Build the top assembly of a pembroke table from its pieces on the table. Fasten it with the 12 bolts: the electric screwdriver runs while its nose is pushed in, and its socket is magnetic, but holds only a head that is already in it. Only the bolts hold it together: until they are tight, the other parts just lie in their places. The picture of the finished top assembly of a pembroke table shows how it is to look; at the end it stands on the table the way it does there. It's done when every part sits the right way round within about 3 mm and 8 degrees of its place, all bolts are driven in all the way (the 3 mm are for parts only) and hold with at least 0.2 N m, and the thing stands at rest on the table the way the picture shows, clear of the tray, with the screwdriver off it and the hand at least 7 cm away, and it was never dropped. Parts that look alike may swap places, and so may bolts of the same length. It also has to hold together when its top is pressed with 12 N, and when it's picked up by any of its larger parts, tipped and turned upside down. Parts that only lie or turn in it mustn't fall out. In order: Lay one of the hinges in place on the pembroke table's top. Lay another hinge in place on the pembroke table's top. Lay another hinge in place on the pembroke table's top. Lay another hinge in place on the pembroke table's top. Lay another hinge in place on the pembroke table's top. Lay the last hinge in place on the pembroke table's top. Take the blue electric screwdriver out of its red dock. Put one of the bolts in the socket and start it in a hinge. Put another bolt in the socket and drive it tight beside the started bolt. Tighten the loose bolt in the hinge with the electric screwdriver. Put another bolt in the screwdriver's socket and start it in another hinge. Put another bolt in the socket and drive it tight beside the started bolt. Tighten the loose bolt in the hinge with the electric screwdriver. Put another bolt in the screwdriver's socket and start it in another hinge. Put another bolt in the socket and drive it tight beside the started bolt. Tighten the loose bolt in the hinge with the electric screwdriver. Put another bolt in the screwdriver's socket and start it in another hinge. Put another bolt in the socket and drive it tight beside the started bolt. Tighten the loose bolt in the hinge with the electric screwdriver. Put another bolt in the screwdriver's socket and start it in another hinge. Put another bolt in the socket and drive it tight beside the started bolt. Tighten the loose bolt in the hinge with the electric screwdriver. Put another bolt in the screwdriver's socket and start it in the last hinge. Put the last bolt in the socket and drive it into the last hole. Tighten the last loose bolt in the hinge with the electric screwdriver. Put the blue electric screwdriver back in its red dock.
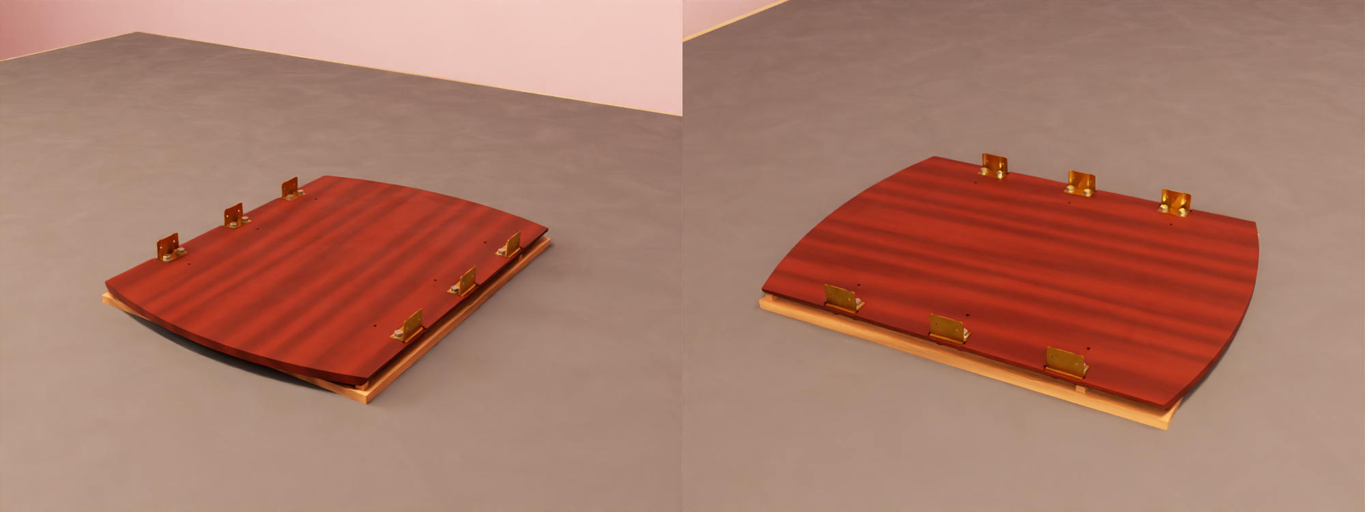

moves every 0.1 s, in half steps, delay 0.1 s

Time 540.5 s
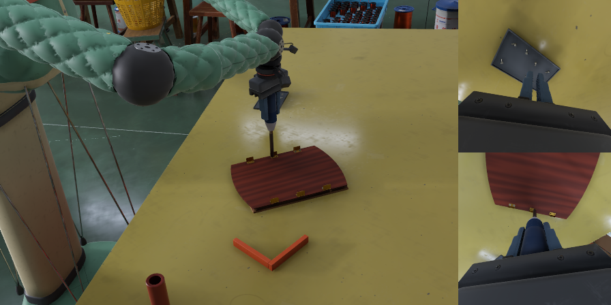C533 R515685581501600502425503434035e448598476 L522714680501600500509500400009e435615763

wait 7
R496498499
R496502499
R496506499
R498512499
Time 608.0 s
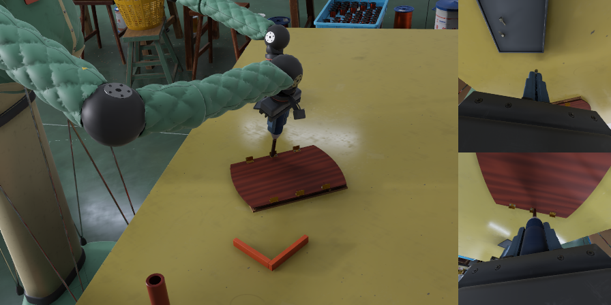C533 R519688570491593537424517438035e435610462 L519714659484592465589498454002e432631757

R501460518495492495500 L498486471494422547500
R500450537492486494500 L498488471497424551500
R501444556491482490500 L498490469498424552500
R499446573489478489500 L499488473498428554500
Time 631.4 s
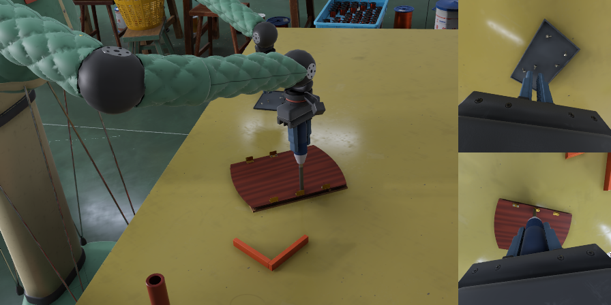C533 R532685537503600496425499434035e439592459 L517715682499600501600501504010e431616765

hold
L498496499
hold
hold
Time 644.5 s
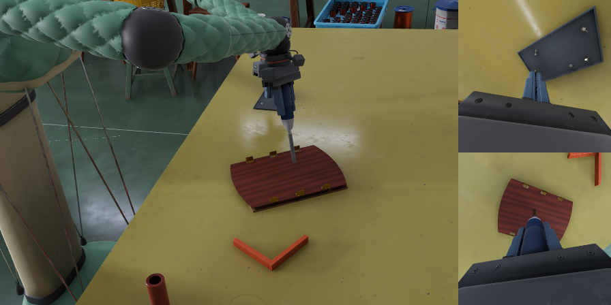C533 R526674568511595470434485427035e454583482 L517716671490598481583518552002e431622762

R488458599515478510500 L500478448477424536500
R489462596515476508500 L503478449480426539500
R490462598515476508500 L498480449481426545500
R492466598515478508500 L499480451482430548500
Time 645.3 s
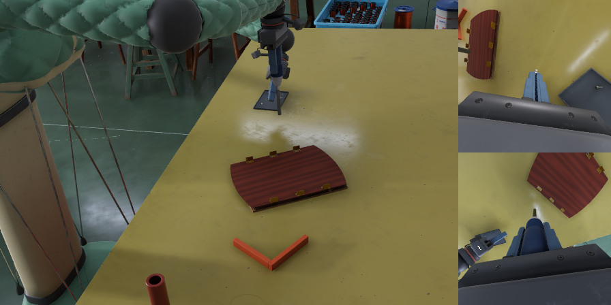C533 R523662611504600493464495407035e462583503 L517708649473574438473556578002e431634755

R489496557511486503500 L499488452490446569500e516540460
R492502531507492502500 L499488452491452571500
R494504516 L501490452493454572500
L503492451494458576500
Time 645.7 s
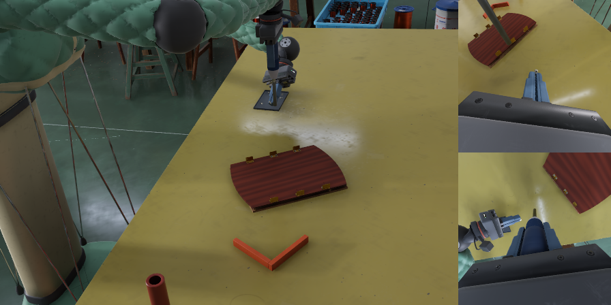C533 R521662622502600500472501404035e463586509 L518706639467553422423532554002e432641749

L504494453494464576500
R498494499 L499494452494470574500
L498494455496476568500e518532453
L497492459497482557500
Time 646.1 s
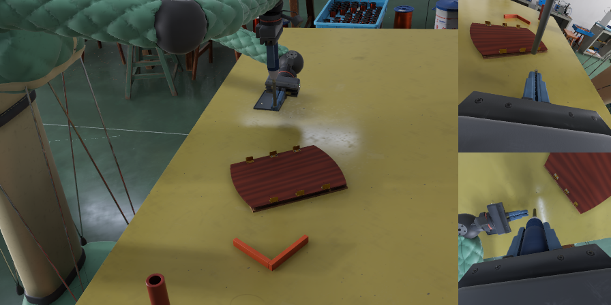C533 R521662622502600500472501404035e464586510 L519705629465530411407484532002e434648742

L497492466499488540500
L495492474498494523500
L495492483498496509500
L495494491
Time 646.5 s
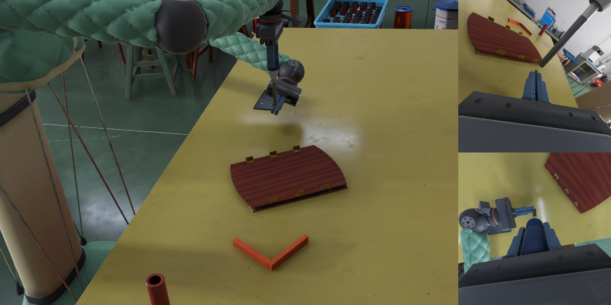C533 R521662622502600500472501404035e464586510 L519704622465520408412461525002e436652737

hold
hold
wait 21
L498490501
L496484501
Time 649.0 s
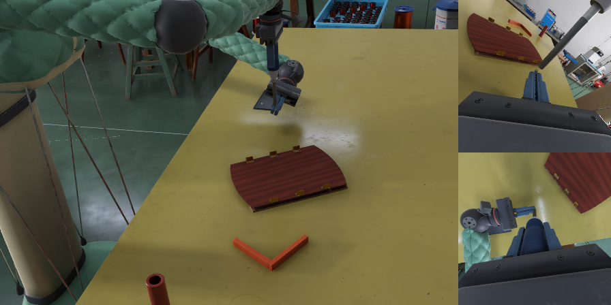C533 R521662622502600500472501404035e464586510 L519704622466520408411461525002e435652737

L496484501
L498484499
L496486499
L494490500
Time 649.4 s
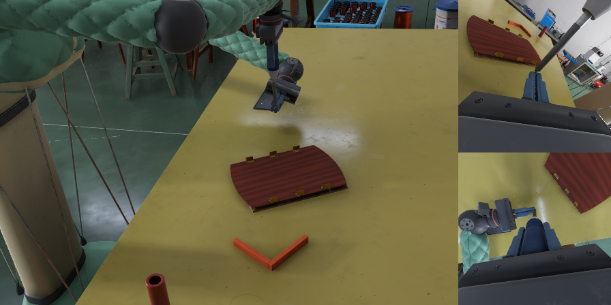C533 R521662622502600500472501404035e464586510 L519701622466520408411461525002e435651738

L494494500
L494494500499502498500
L498494499496502485500
L501496498491500469500
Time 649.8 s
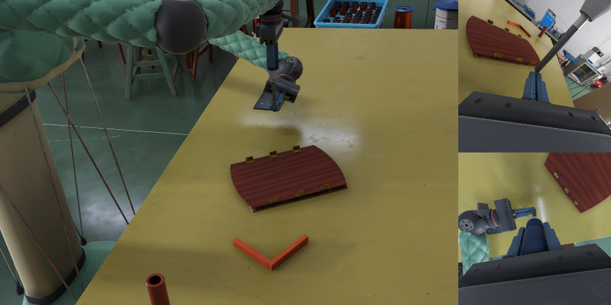C533 R521662622501600500472501404035e464586510 L518701622465520408411461525002e435651739

L501496498490500465500
R498498499499506498500 L501496498490500465500
R498496499499538498500 L503494497490500470500e500514485
R498498499499574498500 L503496497491500474500
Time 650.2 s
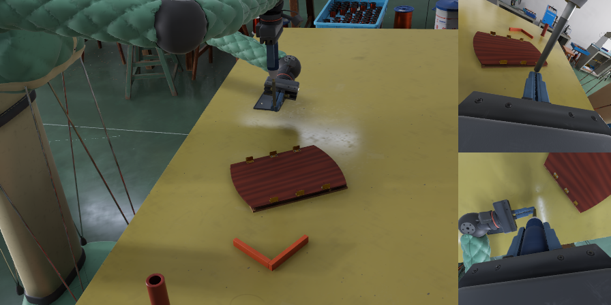C533 R521662622501600500471501404035e464586510 L519701622470522407405484527002e432652739

R498498499499596498500 L503496497493500483500
R498498499499588498500
R498496499502518499500 L499494498
R498496499502440499500 L498494501
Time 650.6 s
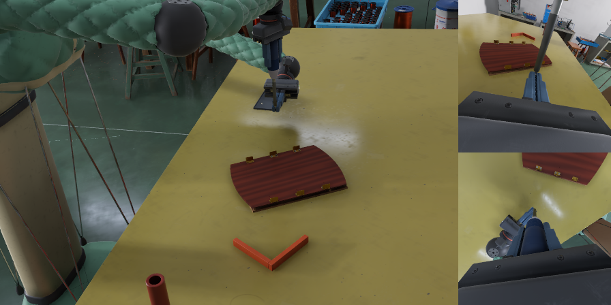C533 R521662622502600498422501437035e463588510 L520701621473521406404498527001e431654739

R496496501500404500500
R496496501500400500500 L496496499
R498498501500396500500
R498498499502400499500 L497496497
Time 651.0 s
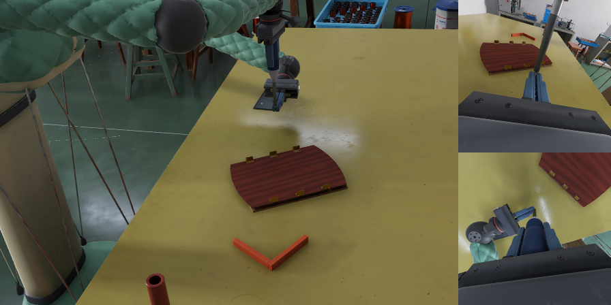C533 R521662622503600500468501405035e464586511 L520701622473521406404498527002e431654739

R498494499502402499500 L498496499
R496494499502410499500
R496494499500462500500
R498494499500516500500
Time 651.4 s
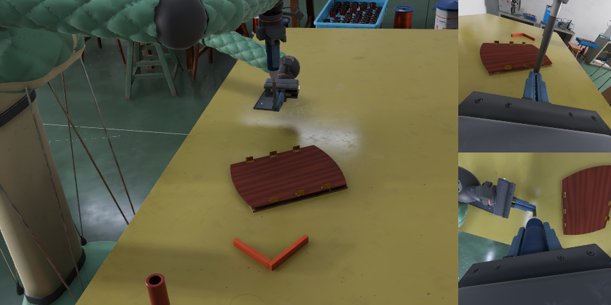C533 R522663623502600502538501407035e464584510 L520701622473521406404498527002e431654739

R498494499500526500500
hold
hold
hold
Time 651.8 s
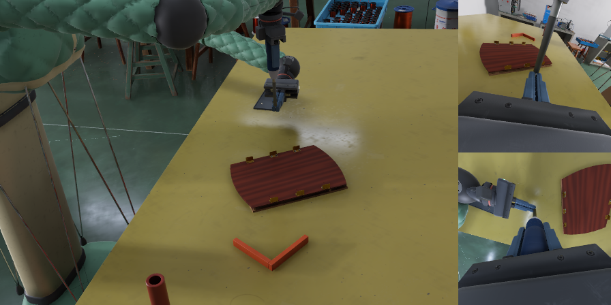C533 R522663623502600502530501405035e464584510 L520701622473521406404498527002e431654739

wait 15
L498498499502500499515
L498498499502500499508
hold
hold
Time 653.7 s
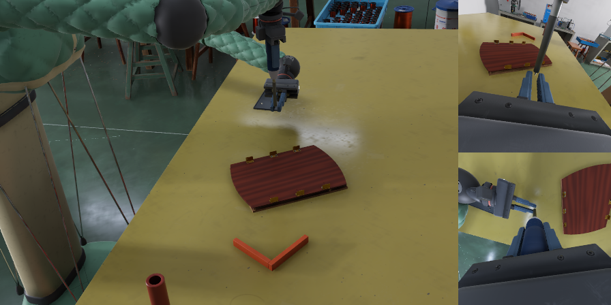C533 R522663623502600502530501404035e464584510 L520701622473522406404497527017e431653739

hold
hold
hold
R498494492500502500500e500516506 L499496504
R497492482500506500500 L501496512501500498500
